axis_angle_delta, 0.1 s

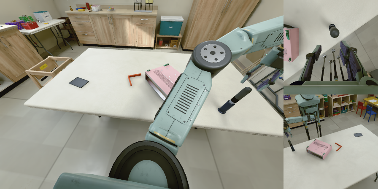R 638 -467 274, -3 1 -100, -62 -78 1, 53. Base. Camera 234 10 574, 65 9 -75, 13 -99 0

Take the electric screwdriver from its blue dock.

position: 1.4 -2.1 -0.7; rotation: -0.28 -0.58 0.76 2.4
